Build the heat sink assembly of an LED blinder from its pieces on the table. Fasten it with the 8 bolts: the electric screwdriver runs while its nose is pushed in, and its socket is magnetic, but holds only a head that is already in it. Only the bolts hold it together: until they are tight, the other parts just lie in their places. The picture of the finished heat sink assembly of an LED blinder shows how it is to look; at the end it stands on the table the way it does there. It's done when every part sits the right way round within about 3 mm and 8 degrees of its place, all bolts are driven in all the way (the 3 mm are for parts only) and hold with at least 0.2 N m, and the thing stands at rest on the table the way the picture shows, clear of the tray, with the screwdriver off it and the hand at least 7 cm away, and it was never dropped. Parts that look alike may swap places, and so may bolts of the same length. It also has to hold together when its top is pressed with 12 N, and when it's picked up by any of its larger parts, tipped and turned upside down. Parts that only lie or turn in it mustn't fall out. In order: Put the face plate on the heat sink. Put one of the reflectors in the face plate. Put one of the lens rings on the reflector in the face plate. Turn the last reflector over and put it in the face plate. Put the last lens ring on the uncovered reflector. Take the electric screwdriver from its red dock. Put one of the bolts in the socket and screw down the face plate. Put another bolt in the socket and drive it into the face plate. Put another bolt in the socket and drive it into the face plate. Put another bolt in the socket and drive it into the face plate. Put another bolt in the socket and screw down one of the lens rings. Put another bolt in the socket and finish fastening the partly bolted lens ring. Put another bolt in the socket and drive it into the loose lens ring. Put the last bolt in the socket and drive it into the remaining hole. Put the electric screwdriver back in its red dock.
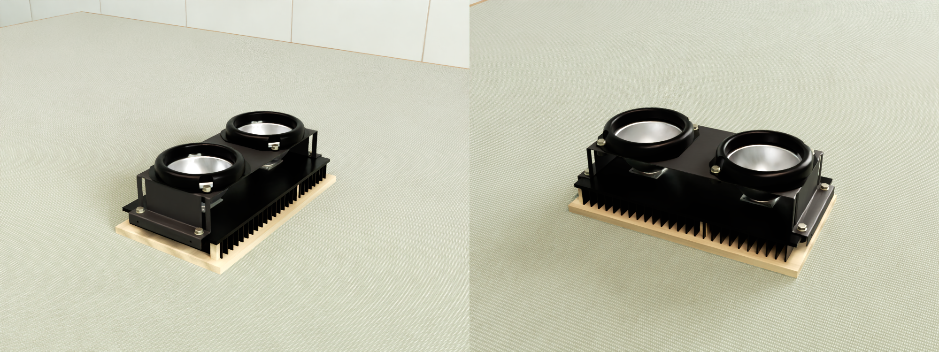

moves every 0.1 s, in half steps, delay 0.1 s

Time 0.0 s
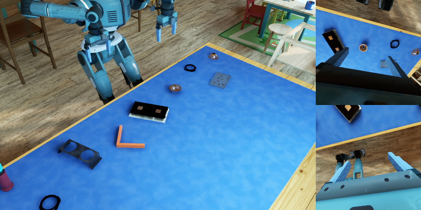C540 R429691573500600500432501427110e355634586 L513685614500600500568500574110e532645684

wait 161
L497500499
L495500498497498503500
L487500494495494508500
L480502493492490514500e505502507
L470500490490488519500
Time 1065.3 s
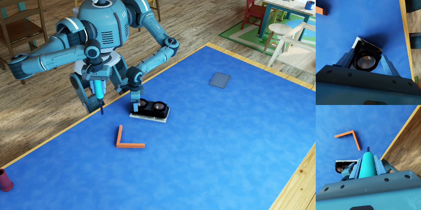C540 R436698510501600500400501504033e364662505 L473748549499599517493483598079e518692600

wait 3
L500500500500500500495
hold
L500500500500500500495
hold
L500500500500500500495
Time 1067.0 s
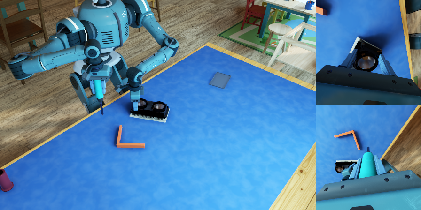C540 R436698510501600500400501504033e364662505 L473748549499598518492482598063e518692600

hold
hold
L502500499
hold
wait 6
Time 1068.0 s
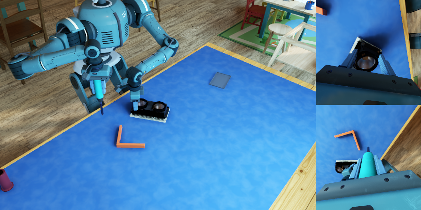C540 R436698510501600500400501504033e364662505 L473748549499598518492482598063e518692600

hold
hold
hold
hold
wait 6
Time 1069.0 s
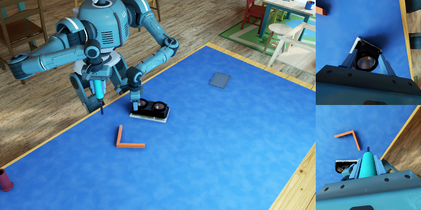C540 R436698510501600500400501504033e364662505 L473748549499598518492482598063e518692600

hold
hold
hold
hold
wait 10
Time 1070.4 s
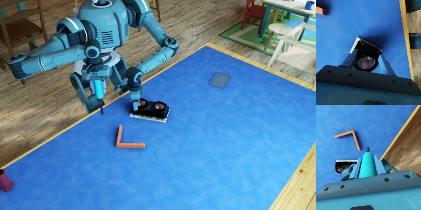C540 R436698510501600500400501504033e364662505 L473748549499598518492482598063e518692600

hold
hold
hold
hold
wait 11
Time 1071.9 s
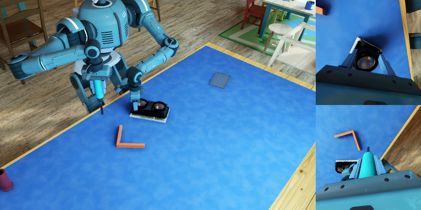C540 R436698510501600500400501504033e364662505 L473748549499598518492482598063e518692600

hold
hold
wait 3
L502500499498500501504
hold
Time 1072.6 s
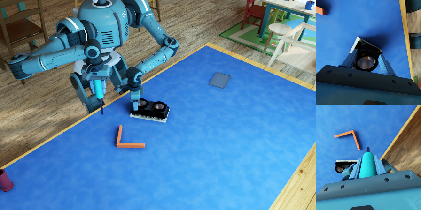C540 R436698510501600500400501504033e364662505 L473748549499598518492482598063e518692600

hold
hold
hold
hold
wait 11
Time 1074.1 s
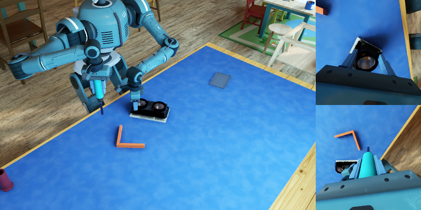C540 R436698510501600500400501504033e364662505 L473748549499598517491483598062e518692600

hold
hold
hold
hold
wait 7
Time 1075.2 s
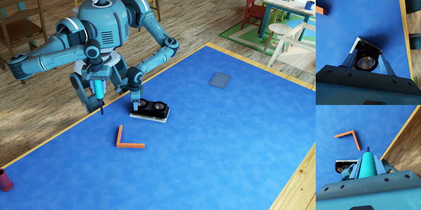C540 R436698510501600500400501504033e364662505 L473748549499598517491483598062e518692600

hold
hold
hold
hold
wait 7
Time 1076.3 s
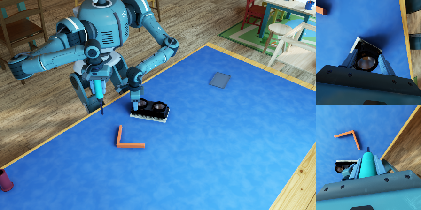C540 R436698510501600500400501504033e364662505 L473748549499598517491483598062e518692600

hold
hold
hold
hold
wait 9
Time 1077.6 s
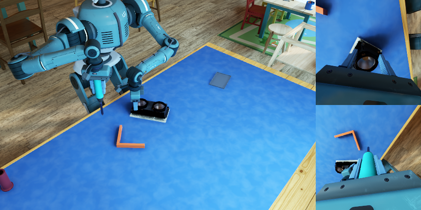C540 R436698510501600500400501504033e364662505 L473748549499598517491483598062e518692600

L502500499500502500492
hold
hold
hold
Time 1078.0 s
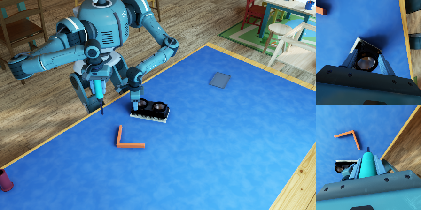C540 R436698510501600500400501504033e364662505 L473748549499598518492482598061e518692600

hold
hold
hold
hold
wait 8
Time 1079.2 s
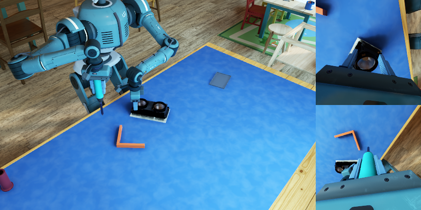C540 R436698510501600500400501504033e364662505 L473748549499598518492482598061e518692600

hold
hold
hold
hold
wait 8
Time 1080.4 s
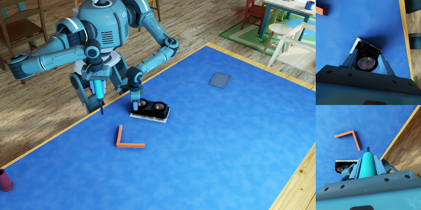C540 R436698510501600500400501504033e364662505 L473748549499598518492482598061e518692600

hold
hold
hold
hold
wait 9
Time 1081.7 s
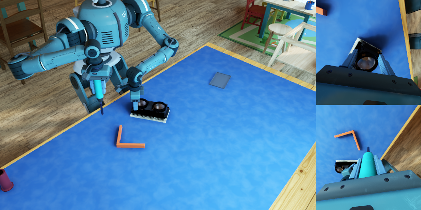C540 R436698510501600500400501504033e364662505 L473748549499598518492482598061e518692600

hold
hold
hold
hold
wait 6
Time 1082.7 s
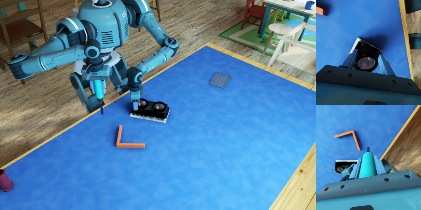C540 R436698510501600500400501504033e364662505 L473748549499598518492482598061e518692600

hold
hold
hold
hold
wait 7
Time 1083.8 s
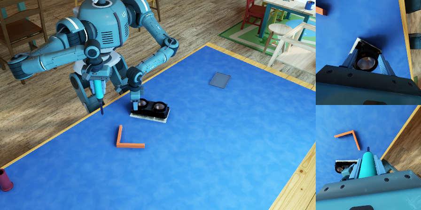C540 R436698510501600500400501504033e364662505 L473748549499598518492482598061e518692600

hold
hold
hold
hold
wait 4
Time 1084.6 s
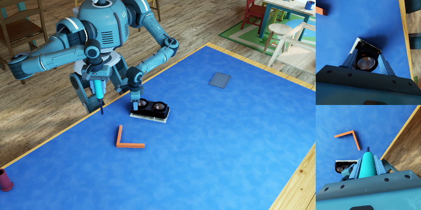C540 R436698510501600500400501504033e364662505 L473748549499598518492482598061e518692600

hold
hold
hold
hold
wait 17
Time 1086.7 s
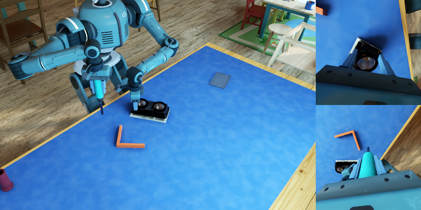C540 R436698510501600500400501504033e364662505 L473748549499598518492482598061e518692600

hold
hold
hold
hold
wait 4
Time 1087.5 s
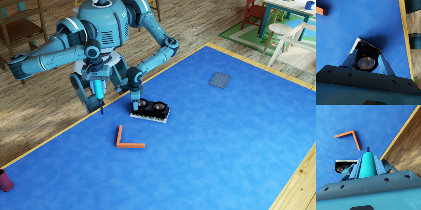C540 R436698510501600500400501504033e364662505 L473748549499598518492482598061e518692600

hold
hold
hold
hold
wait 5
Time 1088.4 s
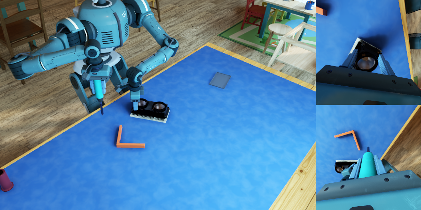C540 R436698510501600500400501504033e364662505 L473748549499598518492482598061e518692600

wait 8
L502500499499500498490
hold
hold
hold
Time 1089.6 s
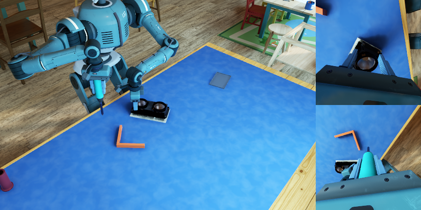C540 R436698510501600500400501504033e364662505 L473748549499598518492482598061e517692600

hold
hold
hold
hold
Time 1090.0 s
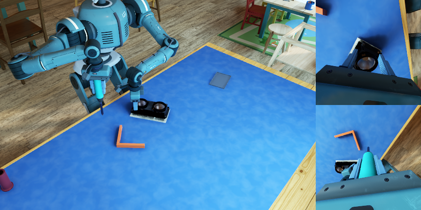C540 R436698510501600500400501504033e364662505 L473748549499598518492482598061e517692600

hold
hold
L500500500500500500500
hold
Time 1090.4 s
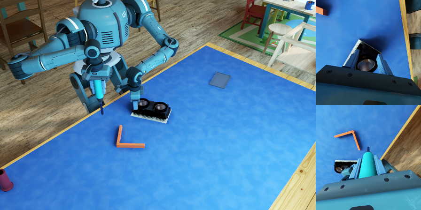C540 R436698510501600500400501504033e364662505 L473748549499598517492482598052e517692600

hold
L500500500500500500503
hold
hold
L500500500500500500497
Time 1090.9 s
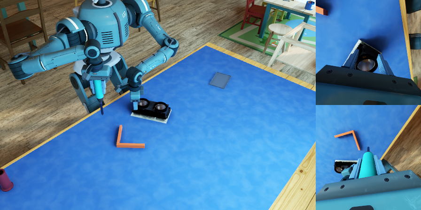C540 R437698510501600500400501504033e364662505 L473748549499598517492482598055e517692600

hold
L500500500500500500524
L500500500
hold
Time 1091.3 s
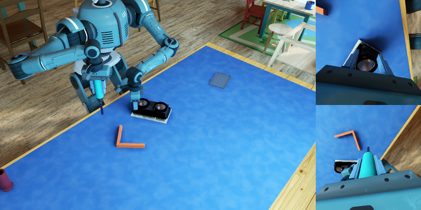C540 R436698510501600500400501504033e364662505 L473748549499598518491482598059e517692600

hold
hold
hold
hold
hold
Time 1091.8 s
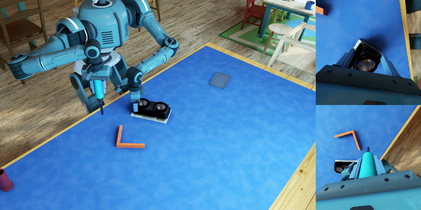C540 R436698510501600500400501504033e364662505 L473748549499598518491482598079e517692600

hold
hold
hold
hold
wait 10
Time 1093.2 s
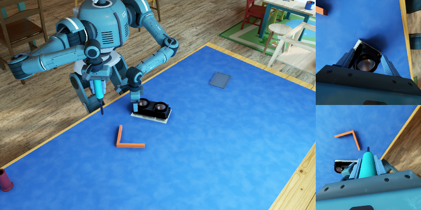C540 R436698510501600500400501504033e364662505 L473748549499598518492482598079e517692600

hold
hold
hold
hold
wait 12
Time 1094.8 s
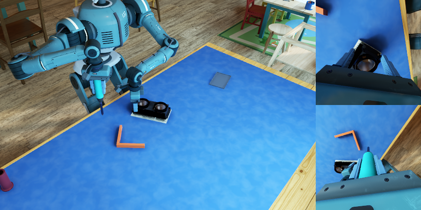C540 R436698510501600500400501504033e364662505 L473748549499598518492482598079e517692600

hold
hold
hold
hold
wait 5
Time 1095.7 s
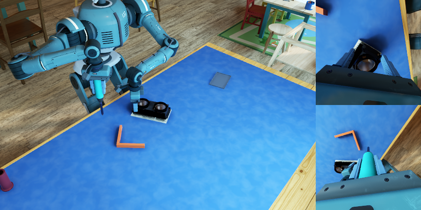C540 R436698510501600500400501504033e364662505 L473748549499598518492482598079e517692600

hold
hold
hold
hold
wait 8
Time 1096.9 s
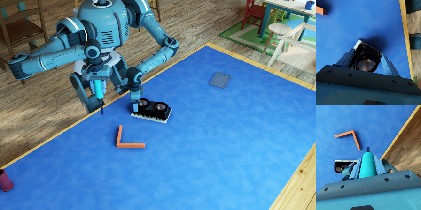C540 R436698510501600500400501504033e364662505 L473748549499598518492482598079e517692600

hold
hold
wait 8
L500500500500502500505
L501500502500504500500
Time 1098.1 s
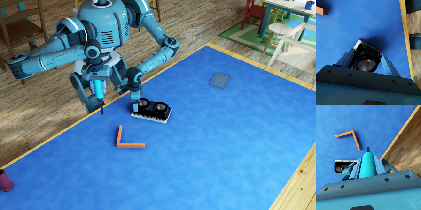C540 R436698510501600500400501504033e364662505 L473748549499598518492482598079e517692600

L503498503502508499500
L506496504504512499500
L507496506504518499500
L509496507506522500500
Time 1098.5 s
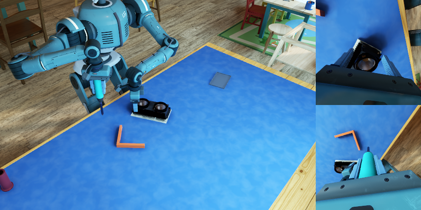C540 R436698510501600500400501504033e364662505 L474748550501598519498481598084e517691600

L509498507506522500500
L508500505506522500500
L508502505506522500500
L508504505506520500500
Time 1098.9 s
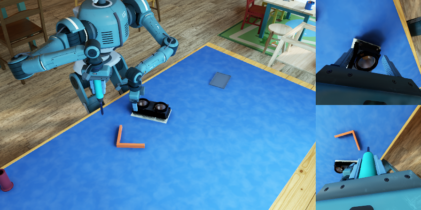C540 R436698510501600500400501504033e364662505 L475748551504597523512477597084e517690599

L507508506506518500500
L505512507504516500500
L502512506504512499500
L501510504502506499500
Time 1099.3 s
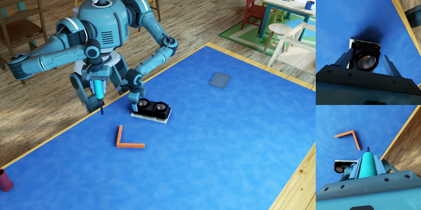C540 R436698510501600500400501504033e364662505 L477750552507596526526473593084e516690598

L501508502
hold
hold
hold
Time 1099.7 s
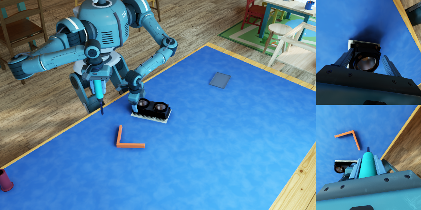C540 R437698510501600500400501504033e364662505 L477751553508596527528472592084e516691598

hold
hold
hold
hold
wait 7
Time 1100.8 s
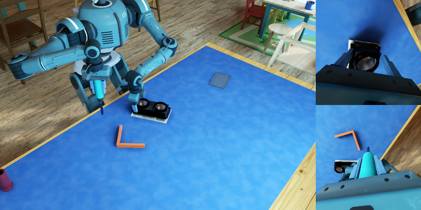C540 R436698510501600500400501504033e364662505 L477751553508596527528472592084e516691599

hold
hold
hold
hold
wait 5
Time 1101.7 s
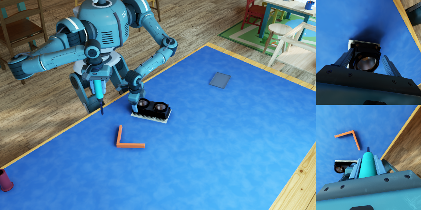C540 R436698510501600500400501504033e364662505 L477751553508596527528472592084e516691598

hold
hold
hold
hold
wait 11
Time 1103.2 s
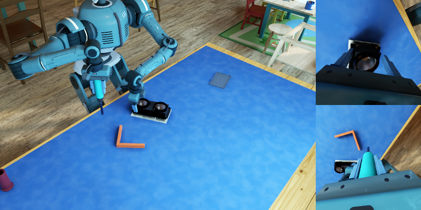C540 R436698510501600500400501504033e364662505 L477751553508596527528472592084e516691598

hold
hold
hold
hold
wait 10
